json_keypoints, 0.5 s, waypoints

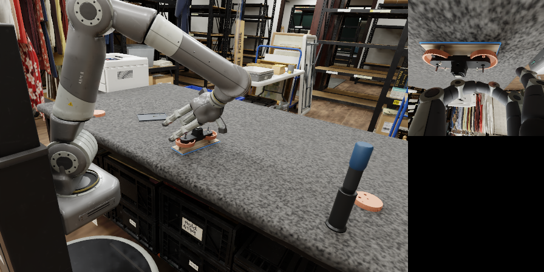R 434 -143 97, 16 68 -72, -97 23 0, 0, tips 0 -11 158, 30 94 176, 0 8 160, -30 94 176. Base. Camera -236 -680 427, 75 53 -40, 60 -80 7
{"arm": {"points": [414.5, -223.9, 183.3, 443.5, -145.1, 97.0, 424.0, -140.4, 97.0], "thumb": [0.0, -10.7, 157.8], "index": [30.3, 94.0, 175.9], "middle": [0.0, 8.0, 159.9], "ring": [-30.3, 94.5, 176.0]}, "base": [0.0, 0.0, 0.000]}

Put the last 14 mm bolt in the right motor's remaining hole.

{"arm": {"points": [400.7, -231.2, 148.4, 439.0, -154.2, 64.1, 420.2, -147.4, 64.2], "thumb": [0.0, -1.9, 152.6], "index": [30.3, 94.8, 175.9], "middle": [0.0, -6.8, 150.8], "ring": [-30.3, 95.2, 175.9]}}
